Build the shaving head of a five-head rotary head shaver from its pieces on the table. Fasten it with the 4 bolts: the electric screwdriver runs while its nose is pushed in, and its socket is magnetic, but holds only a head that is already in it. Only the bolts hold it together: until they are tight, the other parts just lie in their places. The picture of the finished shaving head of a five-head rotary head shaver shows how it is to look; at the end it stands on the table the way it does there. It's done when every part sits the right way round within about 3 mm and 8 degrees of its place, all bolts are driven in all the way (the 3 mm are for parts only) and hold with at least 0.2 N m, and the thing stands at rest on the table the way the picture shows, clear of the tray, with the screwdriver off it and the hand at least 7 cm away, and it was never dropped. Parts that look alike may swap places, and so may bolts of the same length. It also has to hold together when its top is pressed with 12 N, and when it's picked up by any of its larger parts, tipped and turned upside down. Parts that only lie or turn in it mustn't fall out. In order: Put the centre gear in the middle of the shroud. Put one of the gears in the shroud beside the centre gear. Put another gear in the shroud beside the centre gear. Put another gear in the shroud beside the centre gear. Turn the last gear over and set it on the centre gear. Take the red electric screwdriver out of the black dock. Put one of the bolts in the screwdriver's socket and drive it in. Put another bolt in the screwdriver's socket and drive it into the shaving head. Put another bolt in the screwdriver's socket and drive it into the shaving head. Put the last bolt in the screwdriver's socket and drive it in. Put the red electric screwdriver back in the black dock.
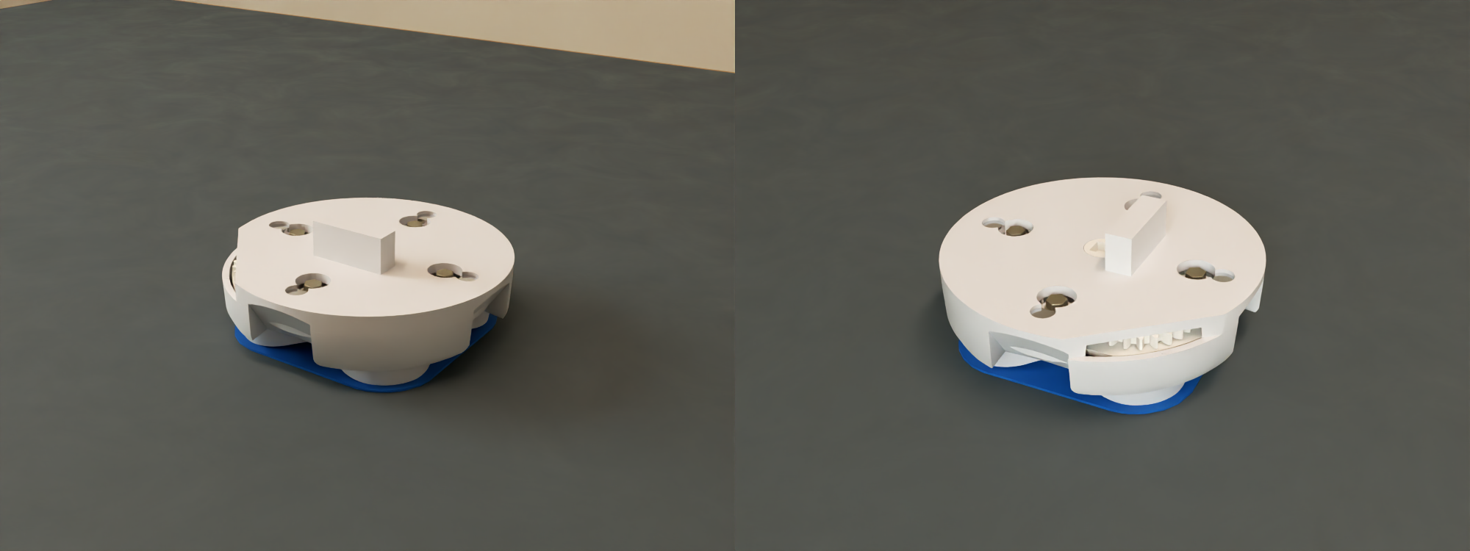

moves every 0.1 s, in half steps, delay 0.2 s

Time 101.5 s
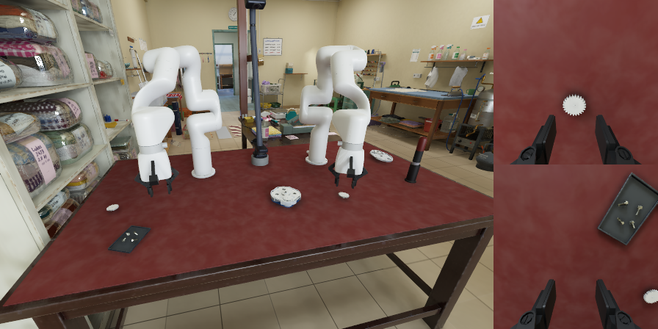C524 R412607431500600500406500467054e430492520 L602617457500600500405500531054e601493540

R400516512500478500500
R402518515500476500500
R404518513500478502500
R404518513500478502500
R410520514500478500500
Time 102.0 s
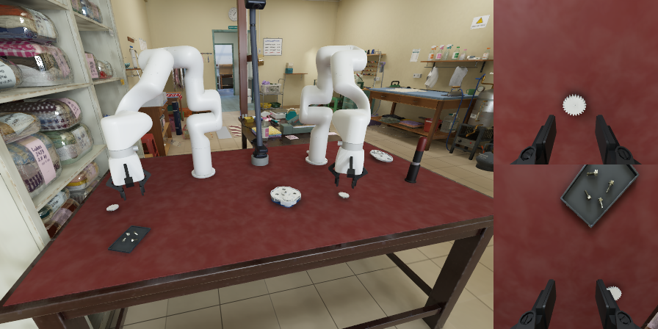C524 R386612434501600500415501448054e435493506 L602617457500600500405500531054e601493540

R421520512500480500500
R435518511500484502500
R454512508498488502500
R475508506
R487502502500498502500
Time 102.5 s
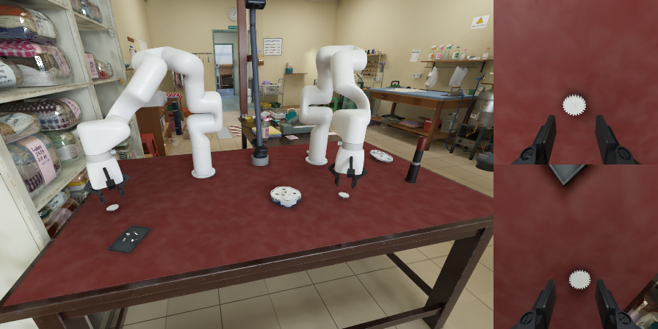C524 R366616437501600500425501434054e435498491 L602617457500600500405500531054e601493540

R498500500
R500498500500500500500
hold
R500500500
hold
